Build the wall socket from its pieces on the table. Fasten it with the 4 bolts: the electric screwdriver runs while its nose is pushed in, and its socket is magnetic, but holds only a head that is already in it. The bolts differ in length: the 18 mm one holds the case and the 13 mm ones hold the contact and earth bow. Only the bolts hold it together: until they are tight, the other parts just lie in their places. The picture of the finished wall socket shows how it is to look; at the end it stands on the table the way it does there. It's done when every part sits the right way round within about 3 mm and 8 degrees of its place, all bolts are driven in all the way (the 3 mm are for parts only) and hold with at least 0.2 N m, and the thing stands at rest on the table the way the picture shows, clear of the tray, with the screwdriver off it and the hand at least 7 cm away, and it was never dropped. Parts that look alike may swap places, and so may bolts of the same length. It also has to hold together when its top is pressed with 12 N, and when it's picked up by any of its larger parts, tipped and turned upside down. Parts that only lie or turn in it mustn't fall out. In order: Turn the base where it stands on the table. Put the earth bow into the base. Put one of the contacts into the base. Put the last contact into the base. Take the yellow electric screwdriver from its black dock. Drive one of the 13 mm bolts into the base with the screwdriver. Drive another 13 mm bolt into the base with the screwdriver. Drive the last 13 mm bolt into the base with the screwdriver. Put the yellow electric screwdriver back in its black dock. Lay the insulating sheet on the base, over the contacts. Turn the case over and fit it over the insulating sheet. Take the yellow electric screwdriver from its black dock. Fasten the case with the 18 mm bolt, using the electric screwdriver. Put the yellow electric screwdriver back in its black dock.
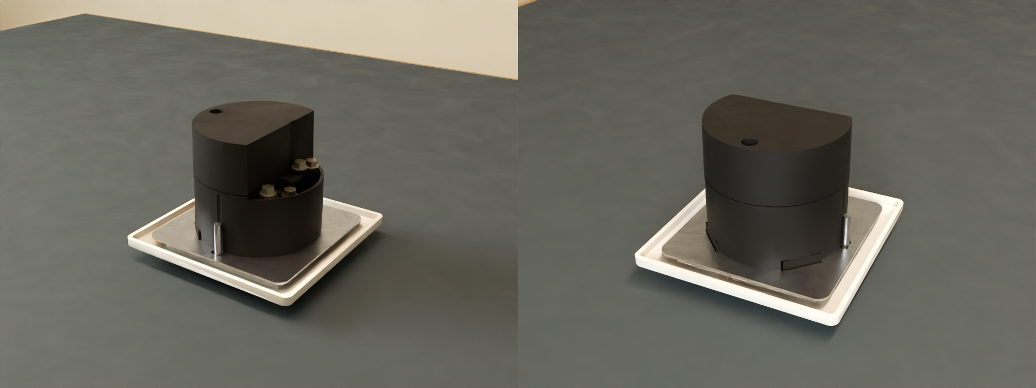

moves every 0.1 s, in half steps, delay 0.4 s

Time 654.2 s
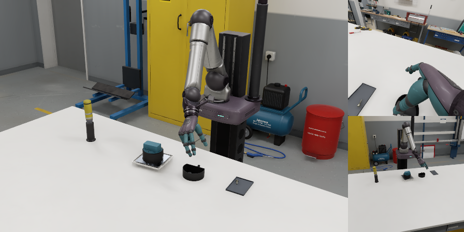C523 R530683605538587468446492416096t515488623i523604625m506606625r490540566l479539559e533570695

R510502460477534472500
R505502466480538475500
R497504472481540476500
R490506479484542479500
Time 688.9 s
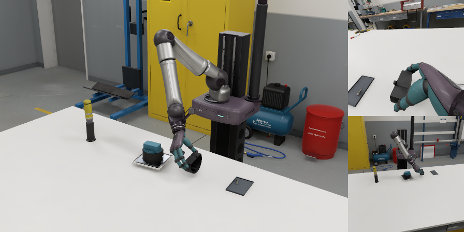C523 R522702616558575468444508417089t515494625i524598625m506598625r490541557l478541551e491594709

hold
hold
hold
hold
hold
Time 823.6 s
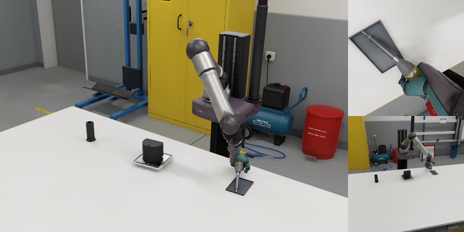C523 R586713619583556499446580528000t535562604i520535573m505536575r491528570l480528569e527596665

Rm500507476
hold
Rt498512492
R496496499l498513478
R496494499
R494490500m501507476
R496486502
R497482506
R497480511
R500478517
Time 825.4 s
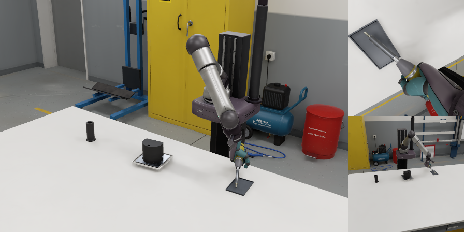C523 R586709621583556499447580528000t535562604i520535573m506536575r491528570l480527569e527592669

hold
hold
hold
Rr499511480
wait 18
Rm499507476
hold
hold
Rt499511493
hold
Rm500507476
hold
hold
hold
hold
hold
Rr498511480
hold
Rt498511494m501507476
hold
hold
hold
Rt498512493
Rl498514478
hold
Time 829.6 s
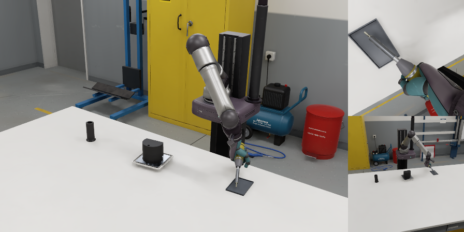C523 R586708622583556499447580528000t535562604i520534573m505536575r491528570l480528569e527592669

Rt498512492
Rm500507476
Rr499511480
hold
hold
hold
hold
Rl497513479
hold
hold
hold
hold
hold
hold
hold
Rl498513478
hold
hold
Rt498511493
hold
hold
hold
Rm499507476
hold
hold
hold
hold
Rm500507476
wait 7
Rm501507476
hold
R499496501
R497490500
R493482499496498504500
R484474493490494504500
R470468488483490506500
R454466478476484508500
R439466472468480511500m500507476
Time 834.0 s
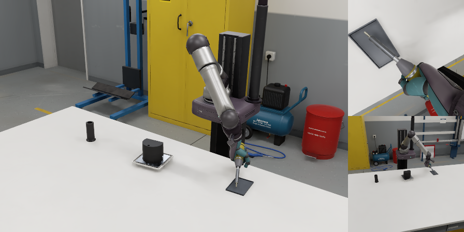C523 R586708622583556499447580528000t535562604i520534573m506536575r491528570l480528569e527592669

R429468468464476512500
R424470466461472515500t499511493
R423470468461472518500l497513478
R421470469462470519500e481482540
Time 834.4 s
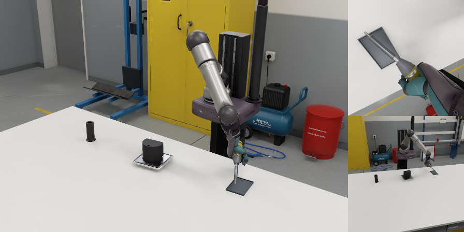C523 R582704620582558499444580519000t535562604i520534573m506536575r491528570l480528569e527588673

R422470472464470521500
R422468475465470522500r498511480
R423468476465470522500
R423468479467470523500
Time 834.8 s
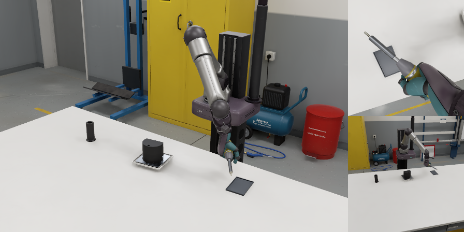C523 R570700614578563498437578494000t536562604i520534573m505536575r491528570l480528569e525584679

R422468481468468525500
R423468485469468526500
R423468488470468529500
R426470490471470530500l498513478
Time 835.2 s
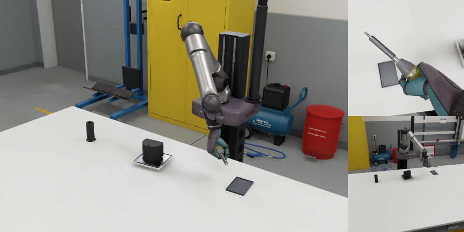C523 R558696609571571497432567469000t536562604i520534573m505536575r491528570l480527569e522582685

R426472493472470532500t498511494
R426472493474470530500
R426470496475468532500
R428470497475468532500
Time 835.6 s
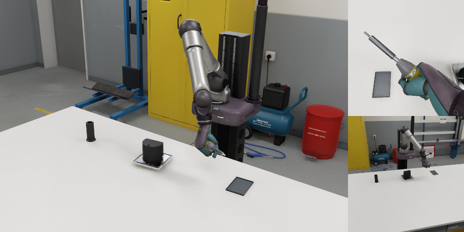C523 R545691606561579496432550446000t536562604i520534573m505536575r491528570l480527569e520579691

R428468500477468533500r499511480
R431470503478468534500
R432470504480470536500
R434472506481470534500
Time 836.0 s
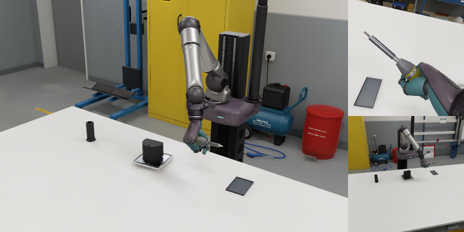C523 R534688604549587494435532431000t536561604i520534573m505536575r491528570l480528569e519578697

R435472507481470534500
R437472509482470536500
R438472513483470539500t498512492
R441472513483470539500
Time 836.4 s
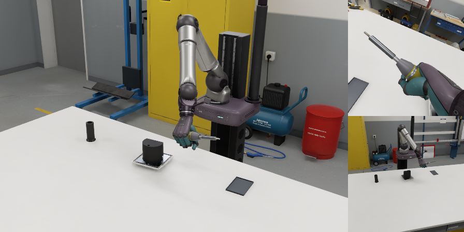C523 R520683604532594490447509415000t536561604i520534573m505536575r491528570l480528569e517576702

R442472517485470539500m499508476
R444472515485472539500
R445472517485472539500
R449474518485472539500
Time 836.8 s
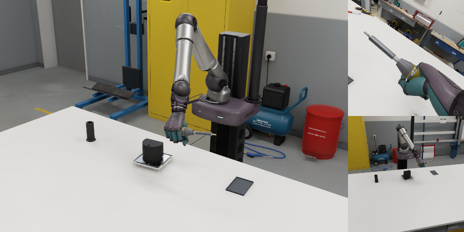C523 R509680605515598484462491408000t536561604i520534573m505536574r491528570l480527569e516575707

R451476520487472540500e513490512
R452476521488474541500t498511493m500508476e516490507
R454474522488474541500e516490507
R457474522490474540500
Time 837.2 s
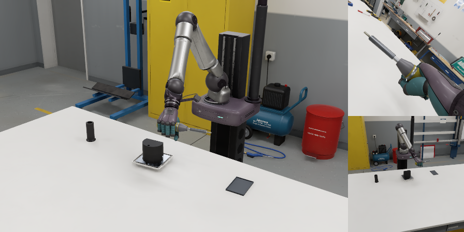C523 R499676607496597477482476405000t536562604i520534573m505536574r491528570l480527569e517574711

R457476525490474540500t498511494
R461476526490474540500
R462476528491474541500
R465476531491476541500m501508476
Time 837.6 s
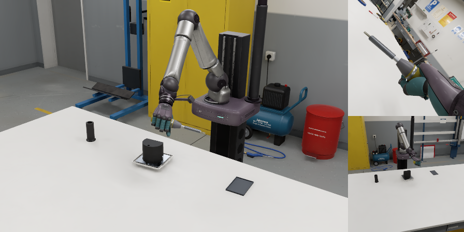C523 R491672609479592468503468405000t536562604i520534573m505535574r491528569l480527569e519572713

R468478530490476543500
R472478532490476543500
R474478533490476543500
R475478535491476541500
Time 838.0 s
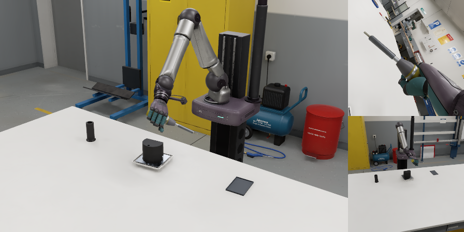C523 R483668612464583458525465409000t536561604i520534573m505535574r491528569l480527569e521571715

R478478534493476543500
R480478536493478543500l498513479
R484476537491478544500
R484476540490478543500t498512492m500508476
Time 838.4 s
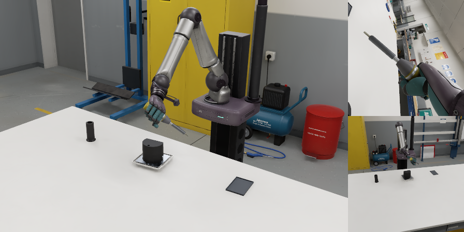C523 R477664617451570448545469416000t536561604i520534573m506535574r491528569l480527569e522570717

R488478541490478543500
R491478541490478543500
R494478541491478544500
R497476544491478544500
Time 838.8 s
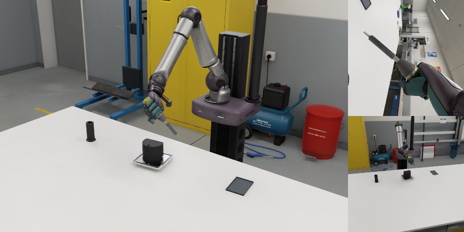C523 R473660622443554438562479424000t536561604i520534573m506535574r491528569l480528569e522570719

R500478547490480543500
R503480547490480543500
R505488541490482540500t498511493
R505498535491484533500
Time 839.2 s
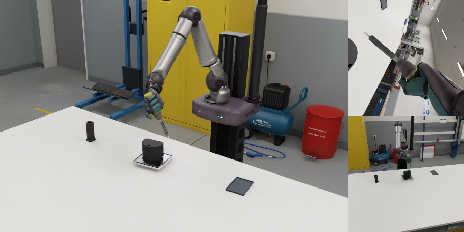C523 R471656628440535428574491434000t535562604i520534573m506535574r491528569l480528569e522570721

R505514527493488524500
R505530521496492516500
R505540513
R502542507
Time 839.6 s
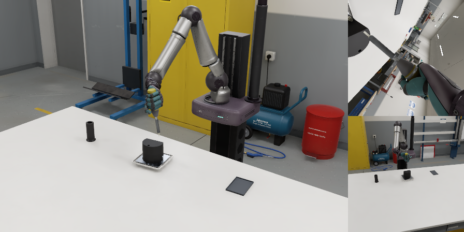C523 R472652635442516420581507443000t535562604i520534573m506535574r491528569l480528569e522569724

R502536504
R501526501r498512481l497513479
hold
R501504501t499511494
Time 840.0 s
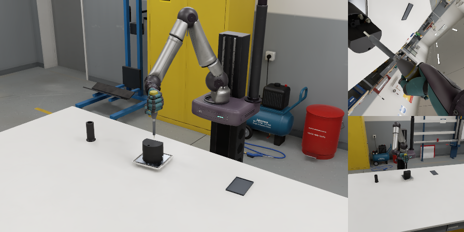C523 R472655638445506417583515447000t535562604i520534573m506535574r491528569l480528569e517572724

hold
hold
Rr499512481
hold
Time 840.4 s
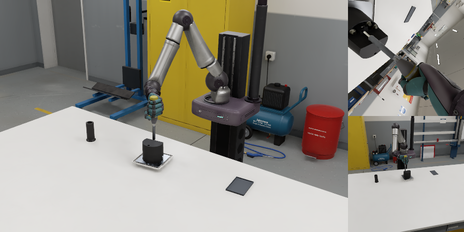C523 R472661638445506416583515447000t535562604i520534573m506535574r491528569l480527569e513574724

Rm499508476l498514479
hold
hold
Rt498512492m500508476
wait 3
Rr498512482
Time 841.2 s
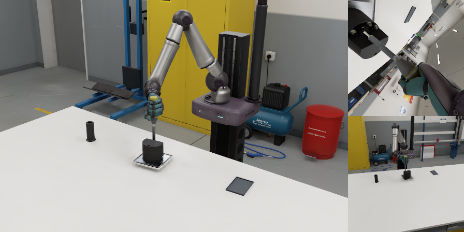C523 R472661638445506416583515447000t536562604i520534573m505535574r491528569l480528569e513574724

hold
hold
hold
Rt498511493
hold
hold
Rt498511494l497513480
hold
hold
hold
hold
Rm501508476
Rl498513479
hold
hold
hold
Ri501510481m500508476r499512482
Rt498512492
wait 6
Rt498511493
Ri502510481r499512481
hold
hold
hold
hold
Rr498512481
hold
